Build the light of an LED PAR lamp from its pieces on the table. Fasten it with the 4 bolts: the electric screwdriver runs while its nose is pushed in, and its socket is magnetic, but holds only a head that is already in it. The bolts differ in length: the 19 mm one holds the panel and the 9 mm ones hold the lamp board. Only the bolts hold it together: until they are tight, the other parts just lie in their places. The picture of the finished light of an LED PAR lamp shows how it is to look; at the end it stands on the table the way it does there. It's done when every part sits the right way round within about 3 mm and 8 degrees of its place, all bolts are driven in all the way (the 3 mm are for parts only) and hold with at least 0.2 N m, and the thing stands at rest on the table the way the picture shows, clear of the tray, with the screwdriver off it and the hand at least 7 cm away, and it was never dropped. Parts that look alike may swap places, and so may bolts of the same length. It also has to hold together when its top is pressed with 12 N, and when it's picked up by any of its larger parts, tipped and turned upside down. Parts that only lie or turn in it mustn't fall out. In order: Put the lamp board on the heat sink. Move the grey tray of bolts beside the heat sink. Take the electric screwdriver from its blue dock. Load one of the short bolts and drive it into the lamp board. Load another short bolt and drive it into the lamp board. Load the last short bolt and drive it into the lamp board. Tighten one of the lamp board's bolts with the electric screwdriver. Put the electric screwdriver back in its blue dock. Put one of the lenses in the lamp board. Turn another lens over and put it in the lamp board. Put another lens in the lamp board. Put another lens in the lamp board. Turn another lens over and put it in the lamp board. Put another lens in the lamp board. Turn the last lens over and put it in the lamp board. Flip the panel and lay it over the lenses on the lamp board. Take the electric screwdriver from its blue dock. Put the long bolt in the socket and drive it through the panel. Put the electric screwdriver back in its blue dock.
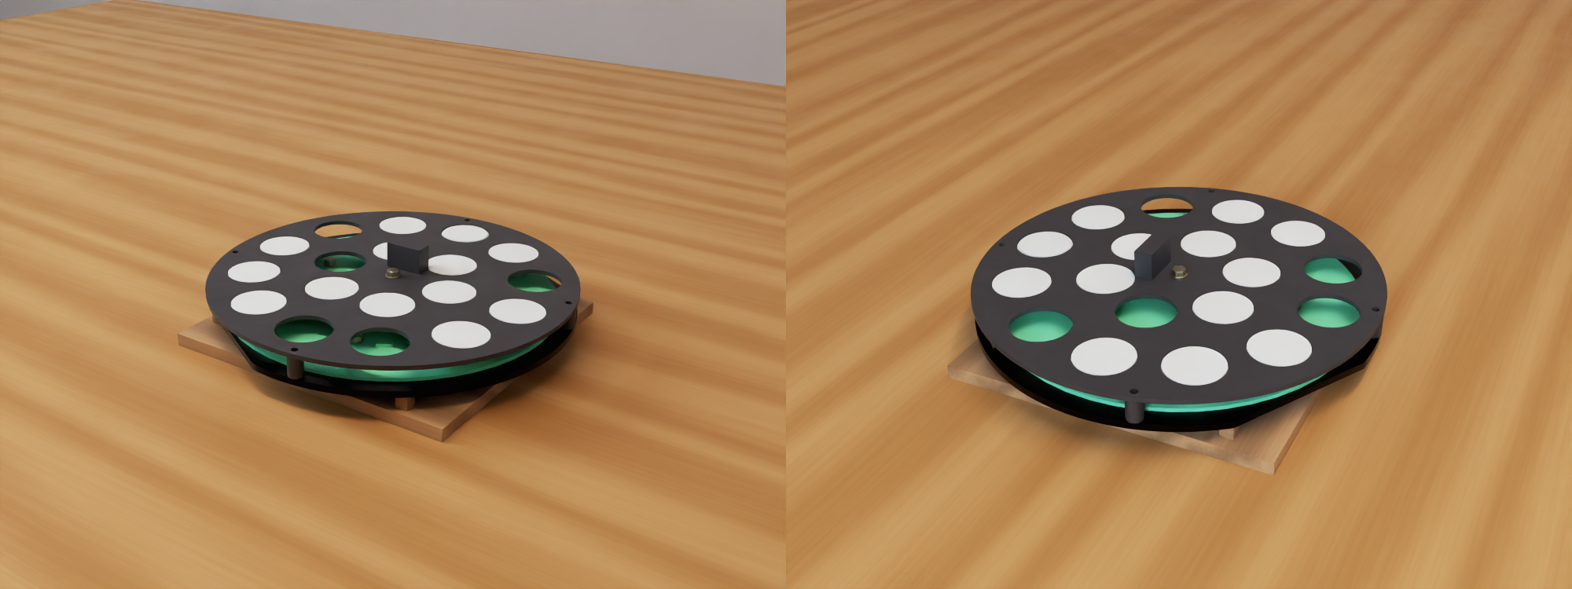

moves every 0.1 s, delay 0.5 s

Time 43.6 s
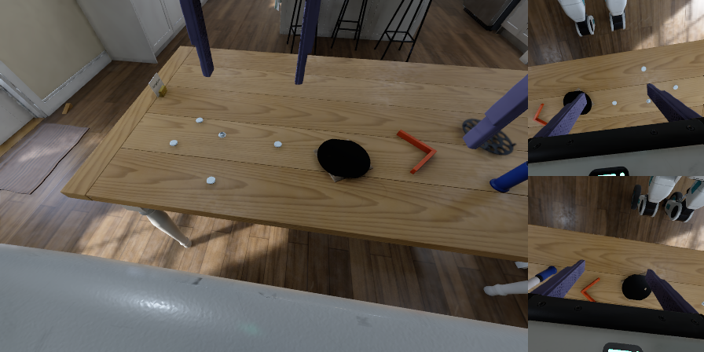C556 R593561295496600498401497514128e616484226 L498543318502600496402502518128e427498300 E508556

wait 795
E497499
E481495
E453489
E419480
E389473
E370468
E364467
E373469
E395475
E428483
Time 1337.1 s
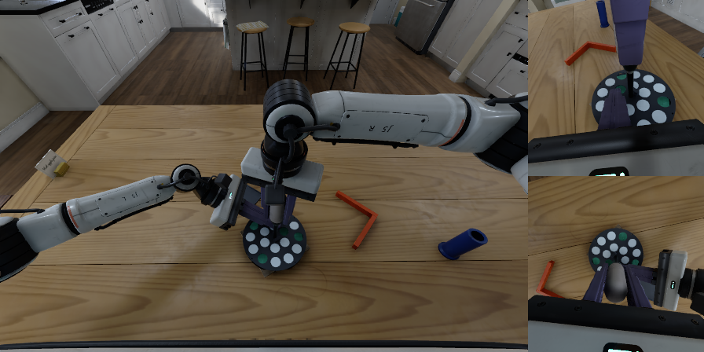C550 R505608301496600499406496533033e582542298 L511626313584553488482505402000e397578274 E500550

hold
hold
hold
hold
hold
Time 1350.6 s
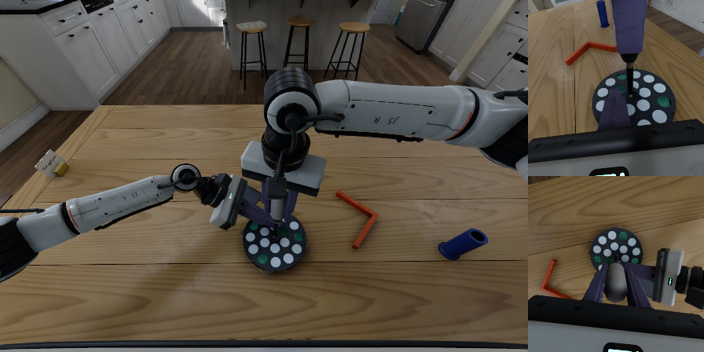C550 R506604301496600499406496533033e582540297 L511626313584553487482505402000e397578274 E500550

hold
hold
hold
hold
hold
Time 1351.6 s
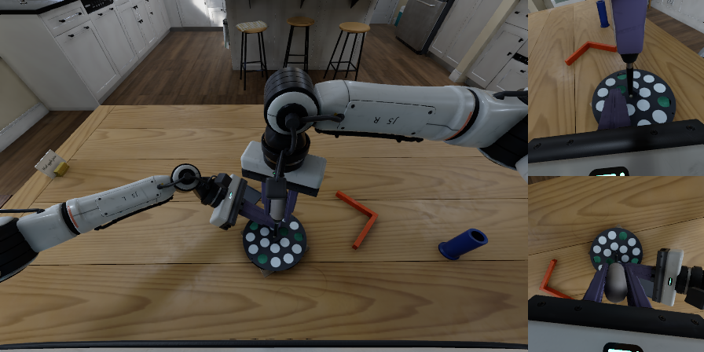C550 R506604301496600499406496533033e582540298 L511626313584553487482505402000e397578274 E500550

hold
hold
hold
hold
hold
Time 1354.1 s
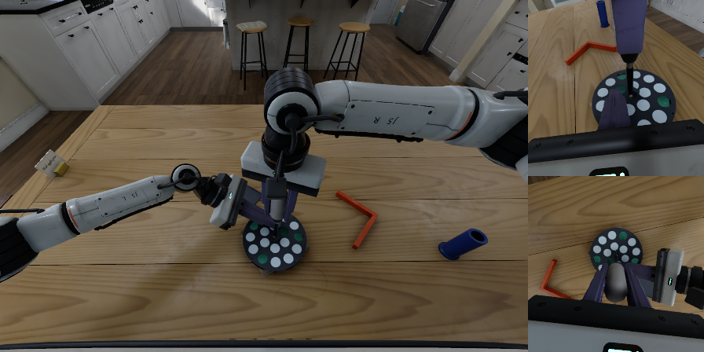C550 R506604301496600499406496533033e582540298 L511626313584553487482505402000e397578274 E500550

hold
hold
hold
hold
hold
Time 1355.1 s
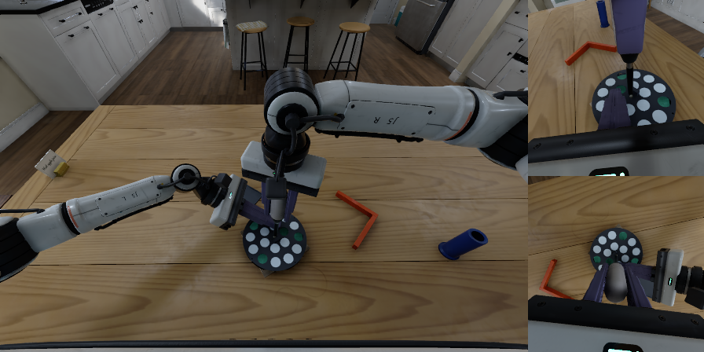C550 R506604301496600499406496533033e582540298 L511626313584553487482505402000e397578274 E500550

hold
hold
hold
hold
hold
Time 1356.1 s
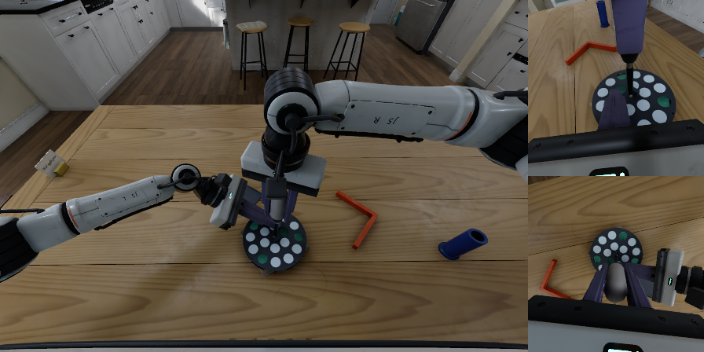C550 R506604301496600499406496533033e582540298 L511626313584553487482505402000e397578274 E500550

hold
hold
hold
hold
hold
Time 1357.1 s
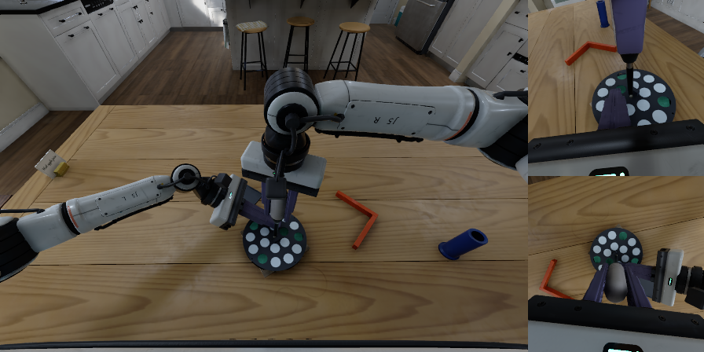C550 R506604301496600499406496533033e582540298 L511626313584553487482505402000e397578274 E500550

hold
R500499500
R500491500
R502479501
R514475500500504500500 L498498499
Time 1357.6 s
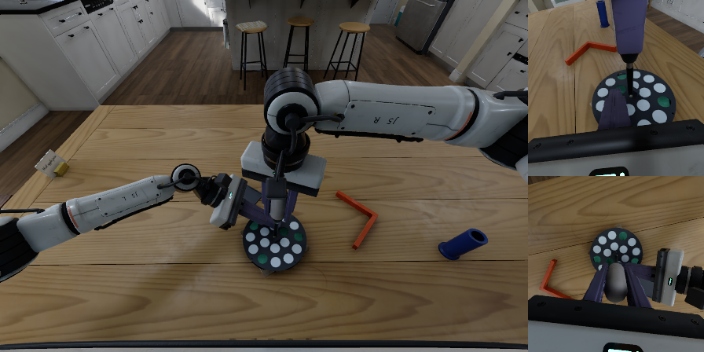C550 R506604301496600499406496533033e582540298 L511626313584553487482505402000e397578274 E500550

R530478499500510500500 L497488499
R542485498500515500500 L492476501
R548491498500516500500 L482471502500500500509
R550493497499516499500 L470477502
R550493496499517499500 L460488501500500500516
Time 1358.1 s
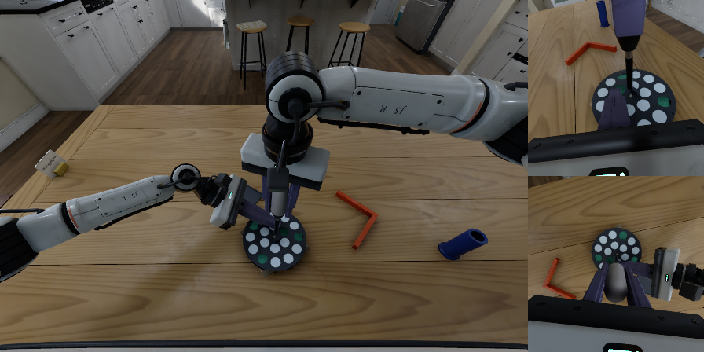C550 R508597301496600500406496535033e585537297 L511626313583554487482504402000e397578274 E500550

R551493495500517499500 L454497500
R552492495500517500500 L453500499500501500508
R551493495499517500500 L453501499
R551495496499517499500 L452501500500500500508
R550495496500516499500e528497459 L451502500
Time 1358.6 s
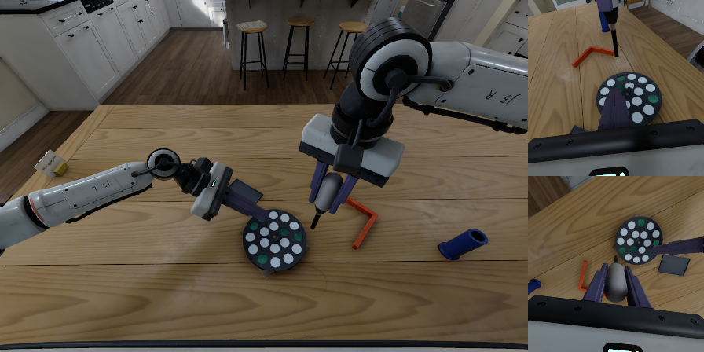C550 R533592300496600501421496561033e608535284 L498614314583554488483504402015e387571270 E500550

R550494497500516499500 L451501500499501500507
R550493497500517499500 L452502499
R551493497499517499500 L452502499500500500504
R551491497500516499500 L459500499
R550492496500516500500 L470499500
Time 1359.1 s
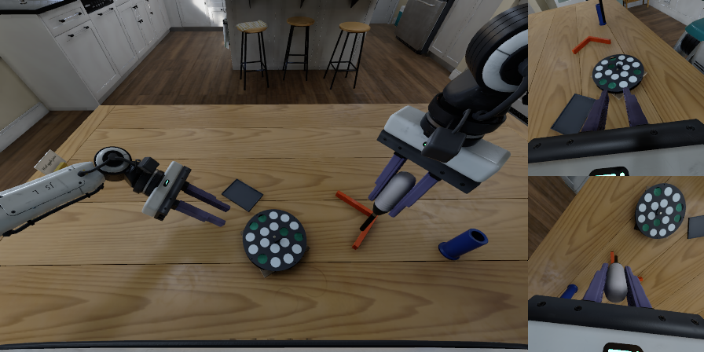C551 R561590299496600502444496583033e628536262 L471616314583554488483505402031e377566258 E500550

R550494496500517500500e507503468 L483501500
R550495496500517499500 L494501500
R546496497500515499500 L499500500
R541498497500513499500 L500499500
R534501498500508499500
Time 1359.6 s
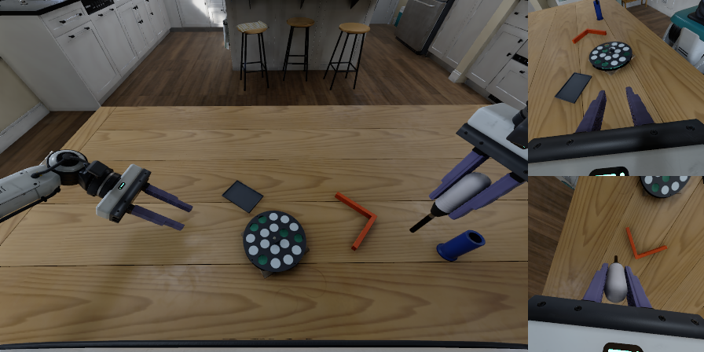C550 R589587298497600503473496596033e636536240 L448617313583554488482505402042e372562251 E500550

R528502499e501503490
R524503499 Le499499502
R522503498
R515502499
hold
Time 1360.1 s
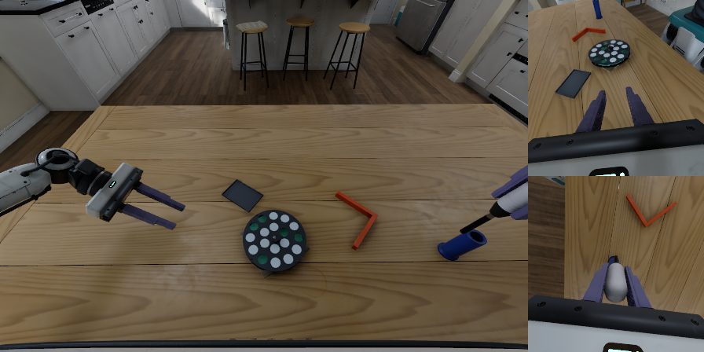C550 R613585297498600503498497600033e638536227 L446616313583554488482504402042e371561250 E500550

hold
hold
hold
hold
hold
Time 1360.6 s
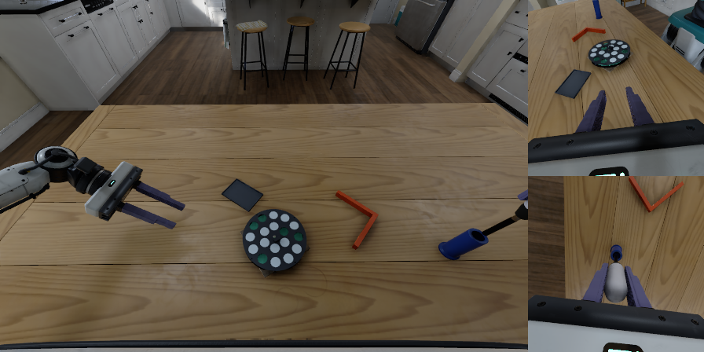C550 R622585297498600503498497600033e638536224 L447615313583554487482504402042e371560251 E500550

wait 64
R500500500
R500508500
R501518499
R501527499
R501532499
R500534499
R499534500
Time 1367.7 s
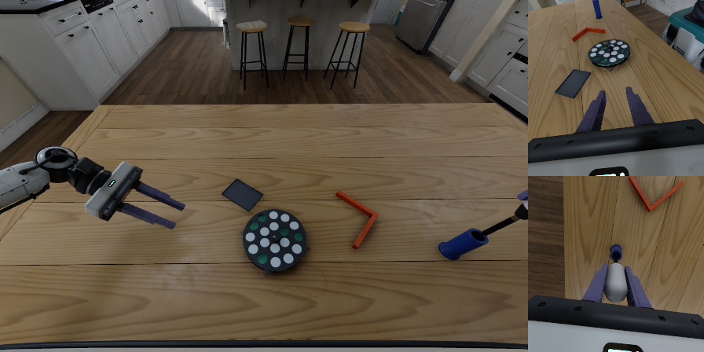C550 R622587297498600504498496600033e638536224 L447615313583554487482504402042e371560251 E500550

R499530500
R500523500
R500513500
hold
hold
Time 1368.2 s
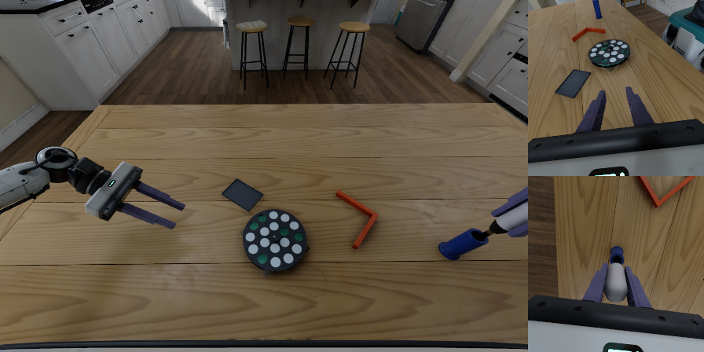C550 R622605296498600503498497600033e638536221 L447615313583554487482504402042e371560251 E500550

hold
hold
hold
R500506500
R500507500
R500508501
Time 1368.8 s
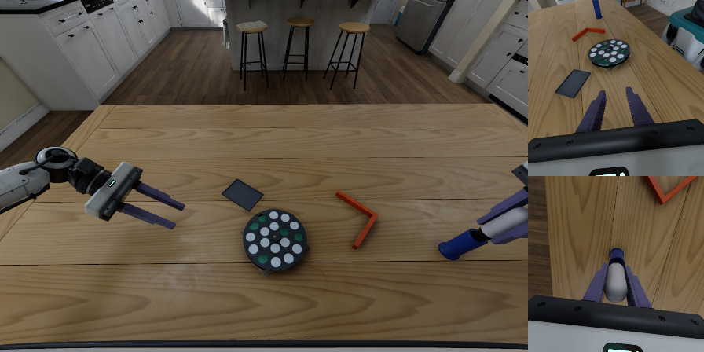C550 R623610297499600504498496600033e638536221 L447615313583554488482505402042e371560251 E500550

R500509501
R500510501
R500500501
hold
hold
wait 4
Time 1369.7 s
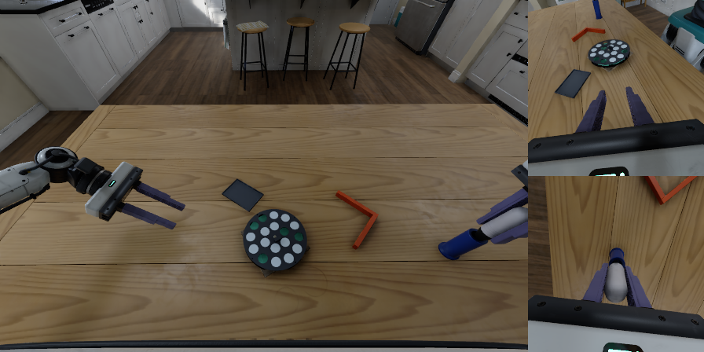C550 R622610297498600503498497600033e638536221 L447615313583554487482504402042e371560251 E500550

R500499500
R500500501
R500502501
hold
R501502500
R501502500
R501503500
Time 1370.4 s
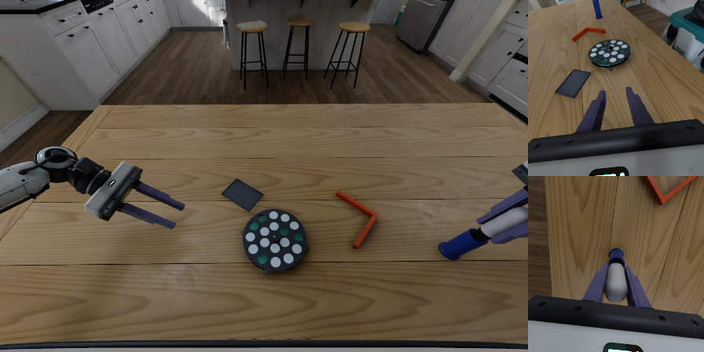C550 R622610297498600504498496600033e638536221 L447615313583554487482504402042e371560251 E500550

R501503500
R502503500
R501499500500500500500
hold
hold
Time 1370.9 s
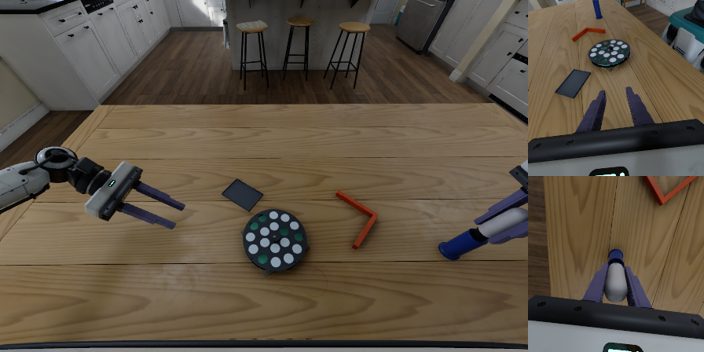C550 R622612297497600503498497600033e638536222 L447615313583554487482504402042e371560251 E500550

hold
hold
hold
hold
hold
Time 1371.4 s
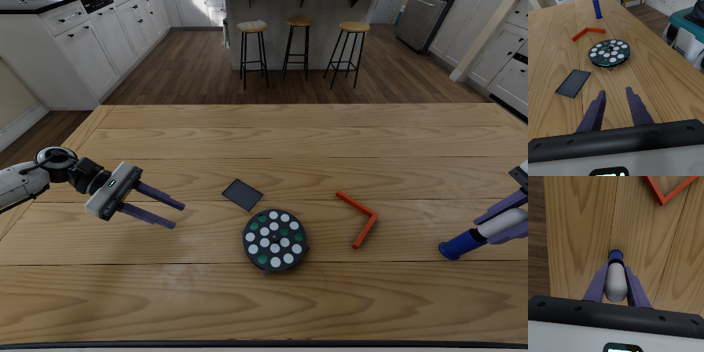C550 R622612297497600503498497600033e638536222 L447615313583554487482504402042e371560251 E500550

R502499500500500499500
R501499500
R501500500500501499525
hold
R501500500500500499500
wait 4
R500500500
hold
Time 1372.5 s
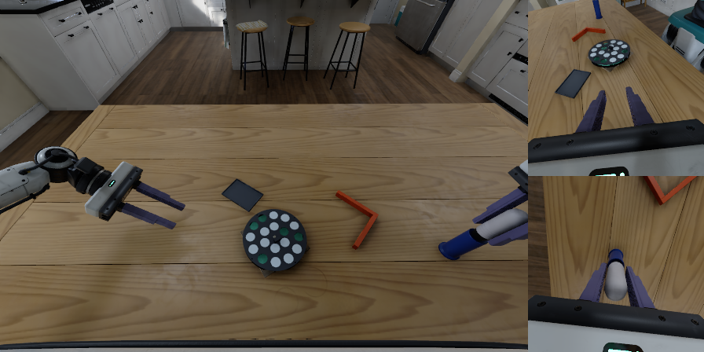C550 R622612297498600503499497600058e638536222 L447615313583554487482504402042e371560251 E500550

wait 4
R500497500
R500489500
R501479500
R501469501
R501462501
R500458499
R500460498
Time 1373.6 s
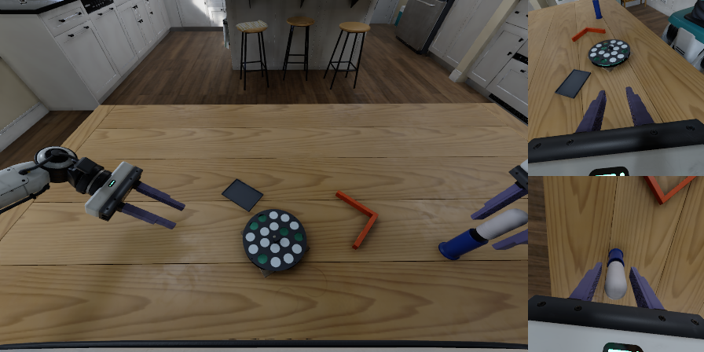C550 R622610297498600503499497600058e638536222 L447615313583554487482504402042e371560251 E500550

R500469499
R500480501
R499491501
hold
hold
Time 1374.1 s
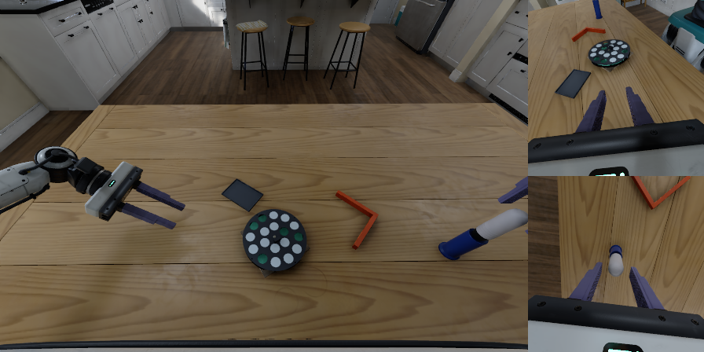C550 R622589297498600504499496600058e638535223 L447615313583554487482504402042e371560251 E500550

hold
hold
hold
hold
hold
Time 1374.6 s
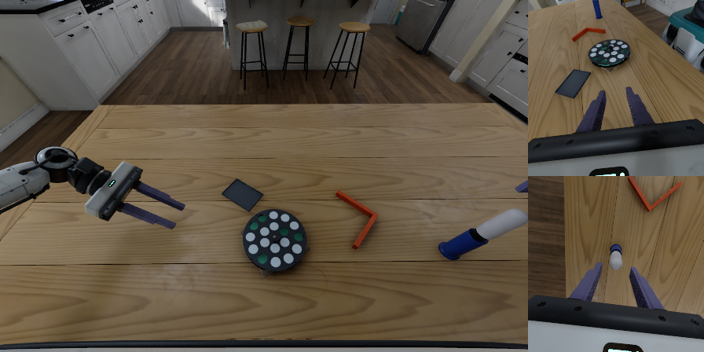C550 R622584297498600503499497600058e638536225 L447615313583554487482504402042e371560251 E500550

hold
hold
hold
hold
hold
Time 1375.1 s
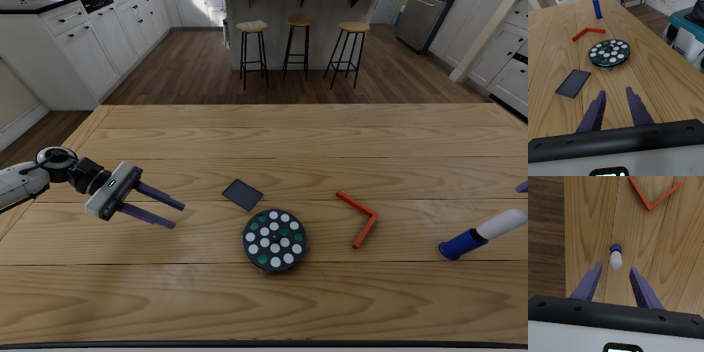C550 R622584297498600503499497600058e638536225 L447615313583554487482504402042e371560251 E500550

done
